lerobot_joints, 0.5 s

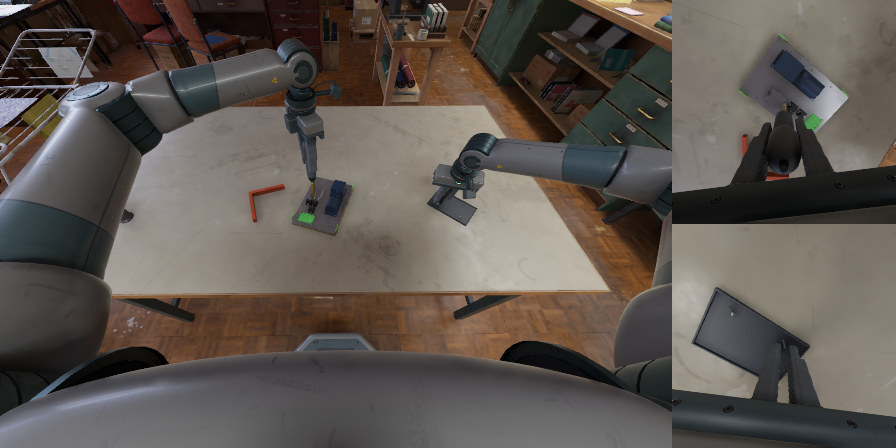R joints 81 55 -103 100 -111 65 -112, 632 -376 23, 20 -5 -98, 27 96 0, 11. L joints 86 22 -85 89 -93 94 5, 647 72 183, 0 0 -100, -88 -48 0, 34. Torso joints 693. Base. Head -1 56. Camera 127 -2 645, 55 0 -84, -1 -100 0
{"right_j1.pos": 80.8, "right_j2.pos": 54.9, "right_j3.pos": -103.5, "right_j4.pos": 100.2, "right_j5.pos": -111.5, "right_j6.pos": 65.1, "right_j7.pos": -112.0, "right_grip.pos": 9, "left_j1.pos": 86.4, "left_j2.pos": 21.7, "left_j3.pos": -84.9, "left_j4.pos": 88.6, "left_j5.pos": -93.4, "left_j6.pos": 93.9, "left_j7.pos": 4.8, "left_grip.pos": 27, "t1.pos": 692.5, "forward.pos": 0.0, "left.pos": 0.0, "turn_left.pos": 0.0, "pan.pos": -0.5, "tilt.pos": 56.5}

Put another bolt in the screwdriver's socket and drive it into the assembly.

{"right_j1.pos": 80.2, "right_j2.pos": 54.7, "right_j3.pos": -103.6, "right_j4.pos": 99.6, "right_j5.pos": -111.8, "right_j6.pos": 64.5, "right_j7.pos": -112.1, "right_grip.pos": 9, "left_j1.pos": 86.4, "left_j2.pos": 21.5, "left_j3.pos": -84.9, "left_j4.pos": 88.2, "left_j5.pos": -93.4, "left_j6.pos": 93.8, "left_j7.pos": 4.6, "left_grip.pos": 19, "t1.pos": 692.6, "forward.pos": 0.1, "left.pos": 0.1, "turn_left.pos": 0.0, "pan.pos": -0.7, "tilt.pos": 56.5}
